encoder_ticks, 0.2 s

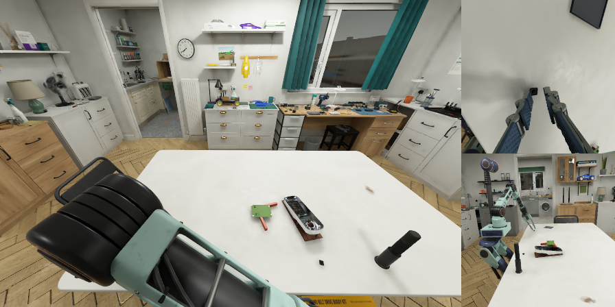R joints -74 48 -3 98 -42 44 14, 319 437 42, 46 -18 -87, 89 8 46, 25. Torso joints 328. Base. Head 1 33. Camera 10 136 725, 84 1 -54, 1 -100 0
1206,2595,2018,3168,1568,2545,2208,25,328,0,0,2048,2058,2422

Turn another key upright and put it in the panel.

1236,2575,2012,3173,1659,2505,2343,25,328,0,0,2048,2058,2421
